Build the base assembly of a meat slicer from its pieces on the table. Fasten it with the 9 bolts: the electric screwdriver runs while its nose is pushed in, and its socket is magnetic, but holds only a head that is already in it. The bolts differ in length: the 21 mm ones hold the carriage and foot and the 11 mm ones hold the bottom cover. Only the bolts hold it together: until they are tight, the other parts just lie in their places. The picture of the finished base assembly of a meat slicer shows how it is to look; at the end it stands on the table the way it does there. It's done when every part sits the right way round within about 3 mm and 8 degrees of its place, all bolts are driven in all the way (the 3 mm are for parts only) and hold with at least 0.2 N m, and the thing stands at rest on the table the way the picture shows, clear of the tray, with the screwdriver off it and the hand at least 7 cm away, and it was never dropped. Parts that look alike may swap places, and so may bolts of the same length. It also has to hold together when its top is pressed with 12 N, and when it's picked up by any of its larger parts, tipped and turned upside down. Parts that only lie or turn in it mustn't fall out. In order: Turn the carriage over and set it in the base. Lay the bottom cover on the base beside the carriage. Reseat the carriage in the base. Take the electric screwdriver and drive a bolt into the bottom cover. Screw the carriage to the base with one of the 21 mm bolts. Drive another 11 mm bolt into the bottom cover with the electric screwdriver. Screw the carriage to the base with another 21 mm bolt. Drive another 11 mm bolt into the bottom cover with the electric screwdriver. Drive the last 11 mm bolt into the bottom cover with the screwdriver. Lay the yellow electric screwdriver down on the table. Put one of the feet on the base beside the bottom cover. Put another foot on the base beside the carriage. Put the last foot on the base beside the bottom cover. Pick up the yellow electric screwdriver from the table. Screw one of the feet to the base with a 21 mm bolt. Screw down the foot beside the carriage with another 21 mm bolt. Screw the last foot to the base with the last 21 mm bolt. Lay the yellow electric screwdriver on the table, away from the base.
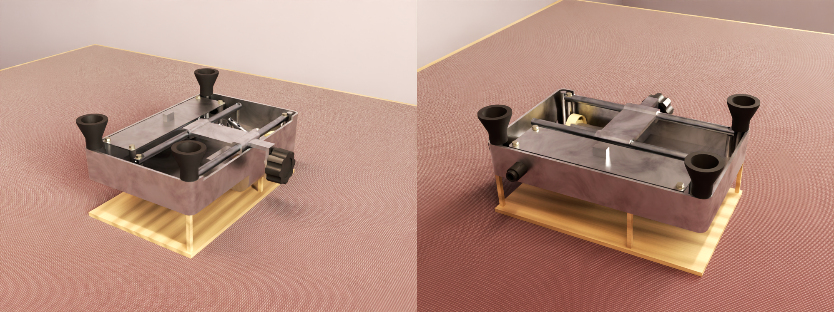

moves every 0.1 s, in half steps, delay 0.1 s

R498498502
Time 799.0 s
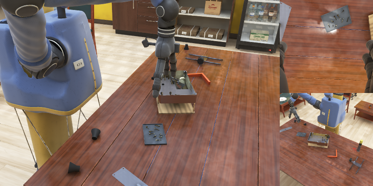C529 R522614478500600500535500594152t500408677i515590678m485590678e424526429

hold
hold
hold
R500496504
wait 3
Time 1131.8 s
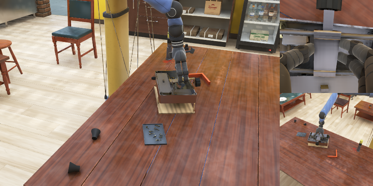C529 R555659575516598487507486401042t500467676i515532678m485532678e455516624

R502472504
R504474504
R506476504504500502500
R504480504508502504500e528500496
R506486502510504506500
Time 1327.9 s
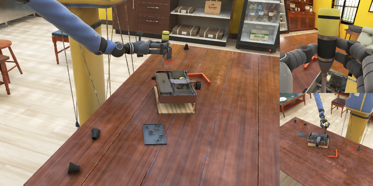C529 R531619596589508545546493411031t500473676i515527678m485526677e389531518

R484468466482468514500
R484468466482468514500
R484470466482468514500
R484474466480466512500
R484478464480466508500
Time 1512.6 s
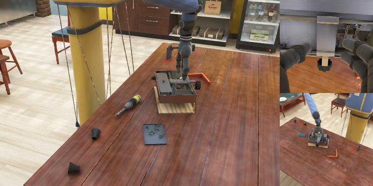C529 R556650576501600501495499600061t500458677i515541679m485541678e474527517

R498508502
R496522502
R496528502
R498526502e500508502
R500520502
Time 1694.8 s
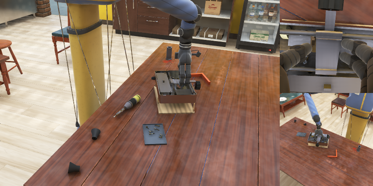C529 R557661576500600499505499400057t500459676i515539678m485540678e480525519

Ri500501500
hold
hold
hold
Ri500501500
hold
hold
hold
Ri500501500
hold
hold
hold
Ri500501500
hold
hold
hold
Ri500501500
hold
hold
hold
hold
hold
hold
hold
Ri500501501
hold
hold
hold
hold
hold
Ri500500499
hold
hold
hold
hold
Ri500499500
hold
hold
hold
hold
hold
hold
hold
hold
Ri500499501
hold
hold
hold
hold
hold
Ri500500499
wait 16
Ri500500501
hold
hold
hold
hold
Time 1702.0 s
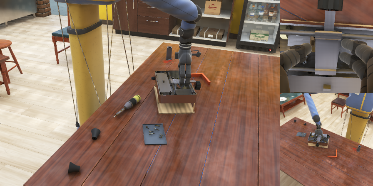C529 R557661576500600499505499400057t500459676i515539678m485540678e480525519

hold
Ri500500499
hold
Ri500501499
hold
hold
hold
hold
hold
hold
Ri500500501
hold
hold
hold
hold
hold
hold
R498498502
R496498500
R496500500
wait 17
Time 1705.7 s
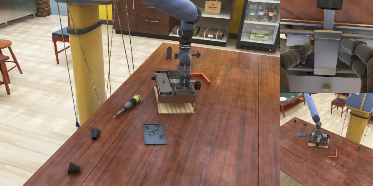C529 R557661576500600499505499400058t500459676i515539679m485540678e479525519

hold
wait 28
Rt500502500i500497500m500497500
Rt500505500i500494500m500495500
Rm500495500
Rt500505500i500494500m500495500
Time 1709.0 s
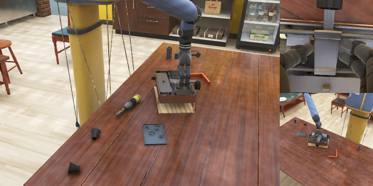C529 R557661576500600499505499400052t500462677i515536679m485537678e479525519

Rt500505500i500494500m500495500
Rt500505500i500499499m500495500
Rt500501500i500498499m500499500
Rt500504499i500495499m500497499
Rt500505498i500493498m500495498
Ri500493499
Rt500506499m500495499
hold
hold
hold
hold
hold
hold
hold
hold
hold
hold
hold
hold
hold
hold
hold
hold
hold
hold
hold
hold
hold
hold
hold
hold
hold
hold
hold
hold
hold
hold
hold
hold
hold
hold
hold
hold
hold
hold
Rt500506498
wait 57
R498496502
hold
hold
R500496502
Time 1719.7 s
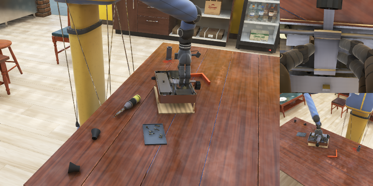C529 R557661576500600499505499400044t500466676i515533678m485533678e479525519

hold
hold
hold
hold
hold
hold
hold
hold
hold
hold
hold
hold
hold
hold
hold
hold
hold
hold
hold
hold
hold
hold
hold
hold
hold
hold
hold
hold
hold
hold
hold
hold
hold
hold
hold
hold
hold
hold
hold
hold
hold
hold
hold
hold
hold
hold
hold
hold
hold
hold
hold
hold
hold
hold
hold
hold
hold
hold
hold
hold
hold
hold
hold
hold
hold
hold
hold
hold
hold
hold
hold
hold
hold
hold
R498496502
hold
hold
hold
hold
hold
hold
hold
hold
hold
hold
hold
hold
hold
R500496502
hold
hold
R500496502
hold
R500496502
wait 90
R500496502
hold
hold
R500496502
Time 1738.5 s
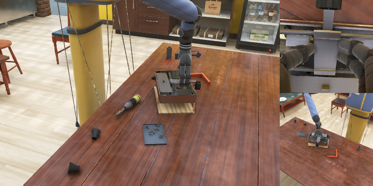C529 R557661576500600499505499400044t500466676i515533678m485533678e479525519

hold
hold
hold
hold
hold
hold
hold
hold
Ri500495499
hold
hold
hold
hold
hold
hold
hold
hold
hold
hold
hold
hold
hold
hold
hold
hold
hold
hold
hold
hold
hold
hold
hold
hold
hold
hold
hold
hold
hold
hold
hold
hold
hold
hold
hold
hold
hold
hold
hold
hold
hold
hold
hold
hold
hold
hold
hold
hold
hold
hold
hold
hold
hold
hold
hold
hold
hold
hold
hold
hold
hold
hold
hold
hold
hold
hold
hold
hold
hold
hold
hold
hold
hold
hold
hold
Rm500495499
hold
hold
hold
hold
hold
hold
hold
hold
hold
R498494500
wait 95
R500496504
R498496504
R498496504
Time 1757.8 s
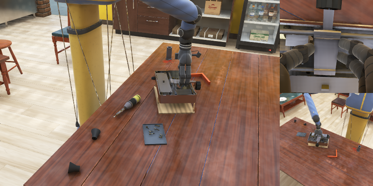C529 R557661575500600499505499400044t500466676i515533679m485533678e479525519

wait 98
R498496504
hold
hold
hold
hold
hold
hold
hold
hold
hold
hold
hold
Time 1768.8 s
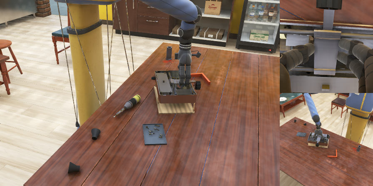C529 R557661576500600499505499400044t500466676i515533679m485533678e479525519

hold
hold
hold
hold
hold
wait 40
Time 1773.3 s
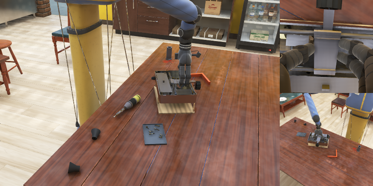C529 R557661576500600499505499400044t500466676i515533679m485533678e479525519

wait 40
Rt500505499i500496499m500496499
Rt500502500i500499500m500499500
Rt500499500i500501500m500501500
Rt500498500i500502500m500502500
hold
hold
Rt500499500i500502500m500502500
Rt500499500
Rt500497500i500503500m500503500
hold
hold
hold
Rt500498500i500502499m500502500
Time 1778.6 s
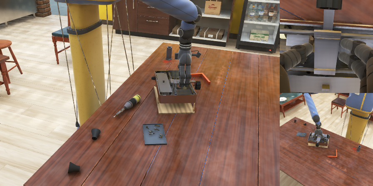C529 R557661576500600499505499400054t500461676i515538679m485538678e479525519

hold
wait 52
R498494502
R496490502m500501500
R494482504
R494472504t500496500i500503500m500504500
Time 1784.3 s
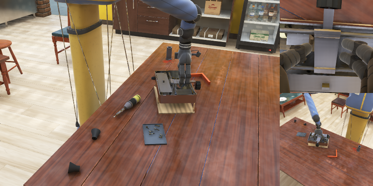C529 R557660576500600499505499400058t500459676i515540678m485540678e479525519

R494462504t500493500i500506500m500506500
R492454504t500497500i500503500m500503500
R486442502t500491500i500510500m500509500
R480434502t500497500i500504500m500503500
R480434500t500489500i500511500m500511500
